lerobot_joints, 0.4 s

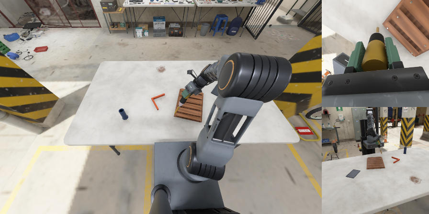R joints 14 18 115 32 56 116, 457 -15 240, 4 44 -90, 50 -78 -37, 37. Torso joints 518. Base. Camera 10 164 773, 55 -2 -83, -3 -100 0
{"j1.pos": 14.4, "j2.pos": 17.6, "j3.pos": 115.0, "j4.pos": 32.4, "j5.pos": 56.0, "j6.pos": 116.0, "grip.pos": 40, "t1.pos": 518.5, "forward.pos": 0.0, "left.pos": 0.0, "turn_left.pos": 0.0}

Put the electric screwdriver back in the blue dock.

{"j1.pos": -0.5, "j2.pos": 11.7, "j3.pos": 116.2, "j4.pos": 30.7, "j5.pos": 53.3, "j6.pos": 123.5, "grip.pos": 30, "t1.pos": 518.6, "forward.pos": 0.0, "left.pos": 0.0, "turn_left.pos": 0.0}
